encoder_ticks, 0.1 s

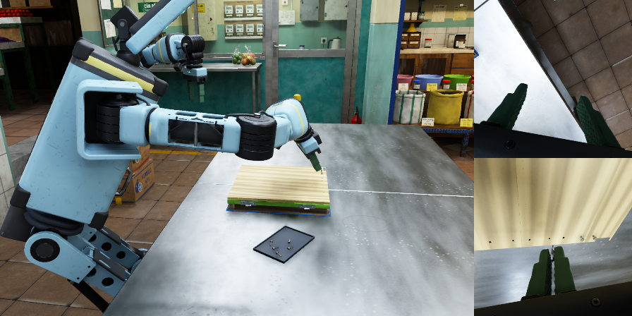R joints 112 32 -87 83 -117 70 -113, 676 -176 99, 46 3 -89, 17 98 12, 6. L joints 147 65 -96 123 -70 100 -105, 399 302 267, 0 1 -100, -28 96 1, 66. Torso joints 368. Base. Camera 37 -1216 563, 31 89 -34, 94 -34 -3
3324,2412,1053,2998,711,2847,760,6,3726,2793,957,3447,1252,3185,849,66,368,0,0,2048

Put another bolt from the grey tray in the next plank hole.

3318,2354,1019,2944,641,2828,752,0,3726,2793,958,3447,1253,3184,849,66,368,0,0,2048
